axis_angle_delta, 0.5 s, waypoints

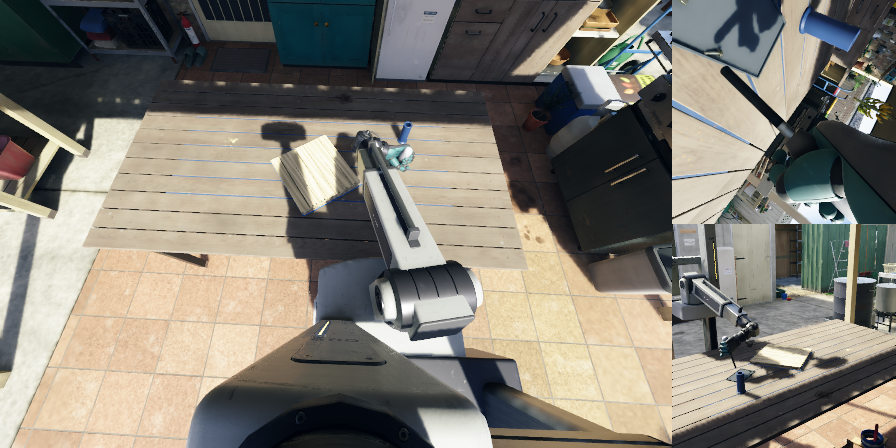R 547 -111 127, -64 -70 -30, 76 -62 -19, 0, tips 35 65 102, 18 32 74, 5 29 74, -9 26 68, -19 27 69. Base. Camera 10 173 884, 36 1 -93, 3 -100 0

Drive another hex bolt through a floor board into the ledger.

position: 2.8 0.8 0.6; rotation: -0.71 0.44 0.55 17.3; thumb: -0.1 0.3 -0.1; index: 0.1 0.0 0.0; middle: 0.0 0.0 0.0; ring: 0.0 0.1 -1.4; little: 0.2 0.1 -2.2
base: 0.0 0.0 0.0
